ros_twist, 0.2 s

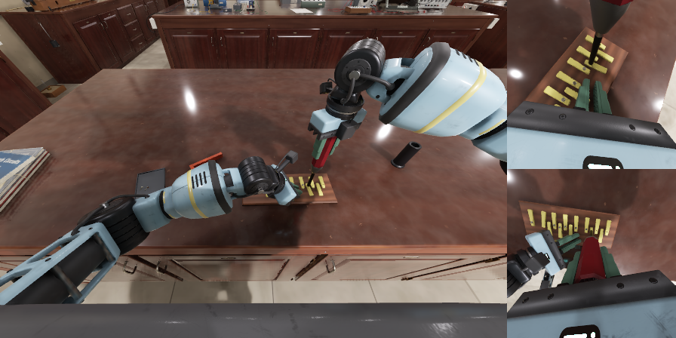R 537 -188 181, 0 0 -100, 37 -93 0, 33. L 510 -140 34, 26 -65 -71, -93 -37 0, 9. Base. Head 0 50. Camera 204 0 506, 64 0 -77, 0 -100 0

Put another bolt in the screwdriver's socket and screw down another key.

right_twist: {linear: {x: 0.000, y: 0.000, z: 0.000}, angular: {x: 0.00, y: 0.00, z: 0.00}}
right_gripper: {position: 0.000}
left_twist: {linear: {x: 0.000, y: 0.000, z: 0.000}, angular: {x: 0.00, y: 0.00, z: 0.00}}
left_gripper: {position: 0.010}
cmd_vel: {linear: {x: 0.000, y: 0.000}, angular: {z: 0.00}}
head: {pan: 0.00, tilt: 0.00}
